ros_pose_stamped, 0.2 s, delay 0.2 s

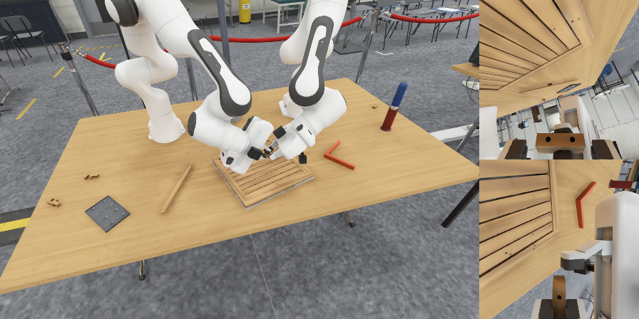R 530 9 922, 1 81 -59, -13 58 80, 10. L 530 35 921, 0 -81 -58, 93 -21 30, 55. Camera 1155 -205 1467, -74 14 -65, 23 97 -5
right_pose: {position: {x: 0.5297, y: 0.0086, z: 0.9221}, orientation: {x: -0.056, y: 0.890, z: 0.452, w: 0.032}}
right_gripper: {position: 0.0096}
left_pose: {position: {x: 0.5300, y: 0.0349, z: 0.9207}, orientation: {x: 0.734, y: 0.502, z: -0.258, w: 0.378}}
left_gripper: {position: 0.0550}

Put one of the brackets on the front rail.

right_pose: {position: {x: 0.5238, y: 0.0035, z: 0.9195}, orientation: {x: -0.057, y: 0.899, z: 0.434, w: 0.023}}
right_gripper: {position: 0.0000}
left_pose: {position: {x: 0.5115, y: 0.0836, z: 0.9373}, orientation: {x: 0.748, y: 0.494, z: -0.254, w: 0.363}}
